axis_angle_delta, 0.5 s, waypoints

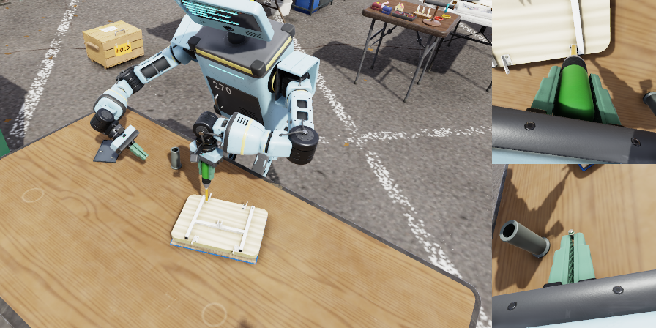R 482 -148 105, -22 78 -58, 97 13 -20, 3. L 465 160 180, -1 0 -100, 2 -100 0, 33. Base. Camera 1232 803 1094, -64 -40 -65, -58 81 7

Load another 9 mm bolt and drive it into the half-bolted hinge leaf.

right position: -1.7 9.3 2.6; rotation: 0.94 -0.25 0.23 24.8; gripper: 0.6
left position: 0.0 0.0 -0.5; rotation: 0.16 -0.25 0.96 0.3; gripper: 2.3
base: 0.0 0.0 0.0
